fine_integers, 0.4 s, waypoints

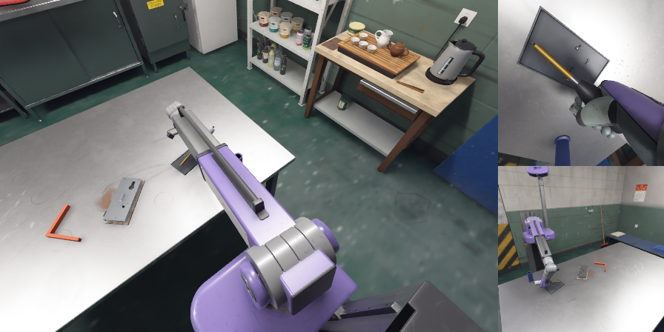R 649 -136 51, -86 -21 -46, 50 -19 -85, 0, tips 36 65 102, 19 31 73, 6 29 74, -8 26 69, -20 27 70. Base. Head -38 55. Camera 14 126 894, 45 -35 -82, -61 -79 0
64902,-13558,5059,-16967,-15826,12256,0,3579,6520,10182,1904,3145,7348,554,2878,7395,-835,2592,6877,-2001,2716,6968,0,0,0,-6617,9603

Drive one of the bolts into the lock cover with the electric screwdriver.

72223,-6868,12722,-18016,-17830,16548,0,3391,6856,10014,1981,3041,6259,558,2846,7384,-913,2796,5177,-1777,2721,4865,-1,5,0,-6615,9603
